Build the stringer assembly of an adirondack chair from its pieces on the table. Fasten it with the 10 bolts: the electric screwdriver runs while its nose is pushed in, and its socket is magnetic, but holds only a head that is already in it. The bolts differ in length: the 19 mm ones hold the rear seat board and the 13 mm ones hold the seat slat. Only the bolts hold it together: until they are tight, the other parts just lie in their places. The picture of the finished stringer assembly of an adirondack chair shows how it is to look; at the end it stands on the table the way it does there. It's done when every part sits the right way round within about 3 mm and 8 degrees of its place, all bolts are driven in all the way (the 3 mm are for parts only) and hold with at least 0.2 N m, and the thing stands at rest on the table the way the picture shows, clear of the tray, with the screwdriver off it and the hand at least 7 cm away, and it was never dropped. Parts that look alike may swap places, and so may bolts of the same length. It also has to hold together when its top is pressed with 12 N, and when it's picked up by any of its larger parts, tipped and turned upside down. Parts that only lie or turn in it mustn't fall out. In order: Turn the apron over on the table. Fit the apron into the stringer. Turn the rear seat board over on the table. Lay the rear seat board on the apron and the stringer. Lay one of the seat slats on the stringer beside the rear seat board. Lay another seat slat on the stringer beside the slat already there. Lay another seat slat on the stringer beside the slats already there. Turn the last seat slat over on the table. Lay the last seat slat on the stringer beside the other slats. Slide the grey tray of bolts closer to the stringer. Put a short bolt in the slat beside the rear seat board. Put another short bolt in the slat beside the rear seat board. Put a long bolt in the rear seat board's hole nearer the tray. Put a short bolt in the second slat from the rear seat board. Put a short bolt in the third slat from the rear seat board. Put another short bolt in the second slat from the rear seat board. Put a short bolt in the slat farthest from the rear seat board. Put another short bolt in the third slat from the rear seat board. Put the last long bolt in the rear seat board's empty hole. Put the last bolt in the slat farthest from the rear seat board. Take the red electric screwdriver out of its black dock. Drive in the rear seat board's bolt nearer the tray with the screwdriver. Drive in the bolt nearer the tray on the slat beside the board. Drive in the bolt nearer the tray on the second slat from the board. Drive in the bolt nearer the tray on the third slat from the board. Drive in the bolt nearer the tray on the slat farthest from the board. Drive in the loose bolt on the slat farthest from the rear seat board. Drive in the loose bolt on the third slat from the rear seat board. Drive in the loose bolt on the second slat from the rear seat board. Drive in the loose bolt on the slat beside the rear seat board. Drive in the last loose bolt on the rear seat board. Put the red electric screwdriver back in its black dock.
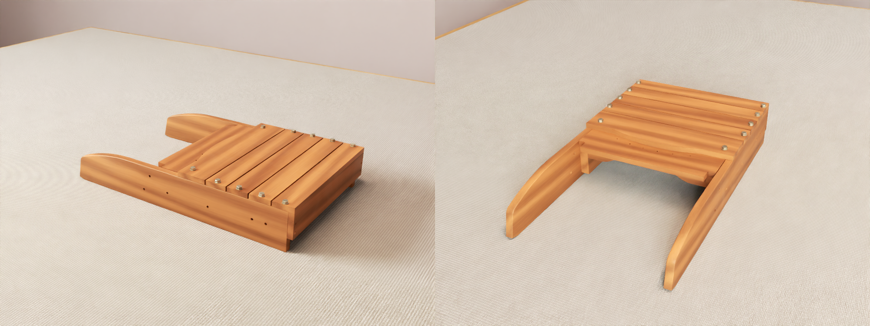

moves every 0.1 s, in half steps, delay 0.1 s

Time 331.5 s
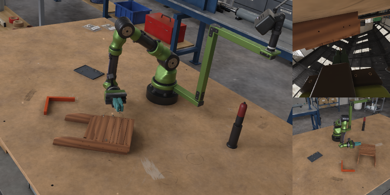C530 R492706573528494404596500528006e485633621

hold
R500502502
hold
hold
hold
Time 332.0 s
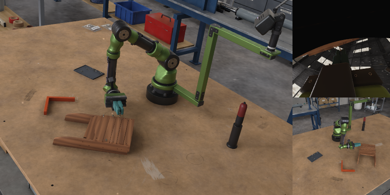C530 R493708573528495404596500528006e484634621

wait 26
R500502498
R500506498
R498508498
R498506500
R498504500
R500504502
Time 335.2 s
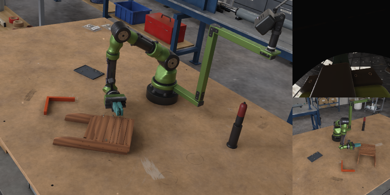C530 R492709572528495404596500528006e483635621

R500504502
R500504500
R500504500
hold
R500502500
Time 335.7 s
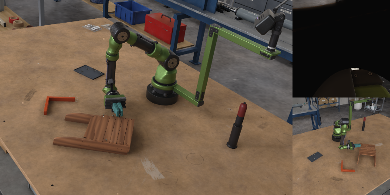C530 R492710573528495404596500528006e483636621

hold
hold
hold
hold
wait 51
R500500500498500500514
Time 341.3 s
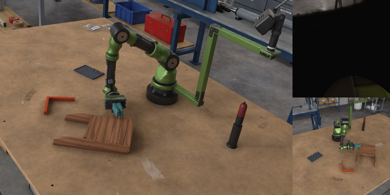C530 R492710573528495404596500528006e483636621

R500500500498500500505
hold
hold
hold
hold
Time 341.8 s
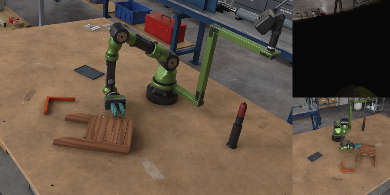C530 R492710573528494404596500528011e482637621

R502502500
hold
R500502498
hold
hold
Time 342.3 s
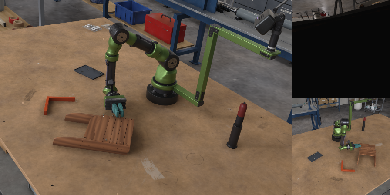C530 R493711572528494404596500528011e482637621

hold
hold
R500496500
R500492500
R500488500
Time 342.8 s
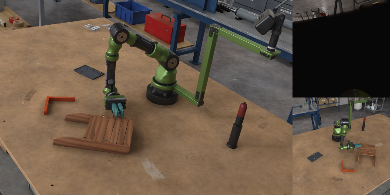C530 R493709572528494404596500528011e483636621

R500482498502500500500
R498470500508500503500
R495462503515502505500
R491474505525504506500e568438480
R489492504533504509500
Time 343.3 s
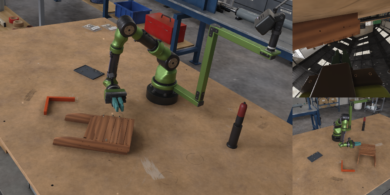C530 R491703573526506404596500527011e494624619

R488500502535504510500
R488502502537506510500
R487502504537506510500
R487502504537506508500
R487504504537504508500
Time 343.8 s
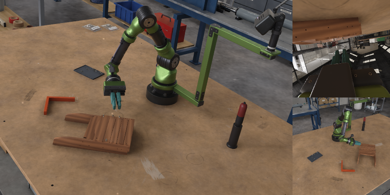C530 R488703574520541411598500522011e513612617

R487504504537504508500
R489504506537506508500
R489504504537506508500
R487506504538506506500
R487506506538506506500
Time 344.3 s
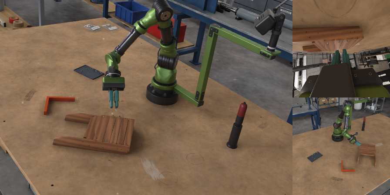C530 R485704575512570430598500517011e528605620

R487506506538506506500
R489506508538506506500
R487506508538506506500
R485504506538506506500e531510469
R484506512538508504500
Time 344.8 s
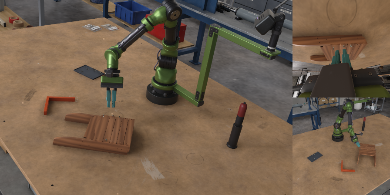C530 R480706577504592461599501512011e536605618

R484506522536514504503e521516467
R480506535528522500500e511508483
R476506547520530499500e498502498
R472504558514536500500
R471502564508538499500
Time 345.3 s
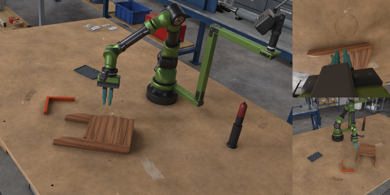C530 R475707588497598481599501490014e539607614

R471502564504538499500
R472502562502538498500
R471502564502538498500
R471502566504538499500
R471502568504538499500
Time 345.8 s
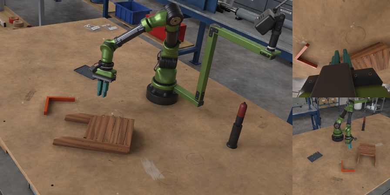C530 R466707607492599486588500452014e536607613

R471502568504538499500
R469502568502538498500
R469500566502538500500
R471500566502538498500
R473500569502538498500
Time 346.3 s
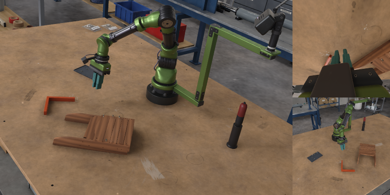C530 R459708624490599491567500426014e528610610

R474498571502538498500
R475496569502538498500
R475498569503536496500
R479498570503538496500
R479500570502538498500
